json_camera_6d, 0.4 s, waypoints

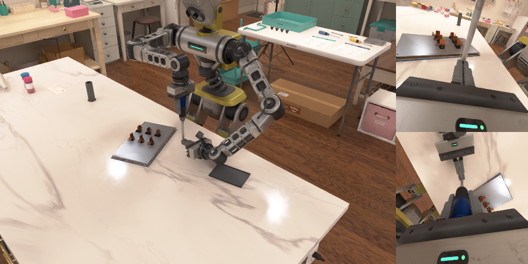R -67 -94 1440, 2 85 53, -71 39 -59, 31. L -59 45 1519, -67 -25 70, 73 -37 57, 2. Base. Camera 1683, 0 -84 -54
{"right": {"position": [-0.067, -0.094, 1.440], "rotation": [0.706, 0.366, -0.607, -0.708, 0.385, -0.592], "gripper": 0.031}, "left": {"position": [-0.059, 0.045, 1.519], "rotation": [-0.118, -0.894, -0.432, 0.733, -0.373, 0.570], "gripper": 0.002}, "base": [0.000, 0.000, 0.000]}

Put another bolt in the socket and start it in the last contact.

{"right": {"position": [-0.067, -0.093, 1.440], "rotation": [0.705, 0.365, -0.608, -0.709, 0.385, -0.591], "gripper": 0.000}, "left": {"position": [-0.059, 0.044, 1.519], "rotation": [-0.111, -0.894, -0.434, 0.733, -0.368, 0.572], "gripper": 0.017}, "base": [0.000, 0.000, 0.000]}
